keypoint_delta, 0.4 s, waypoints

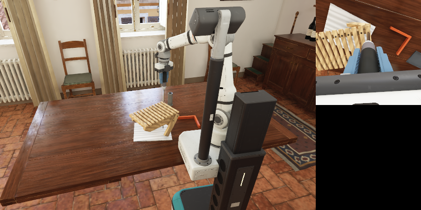R 37 546 1241, 0 100 0, 81 0 58, 31. Base. Camera 874, 0 50 86, 100 0 0

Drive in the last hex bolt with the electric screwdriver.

R499501501526499517476499482 B500500500
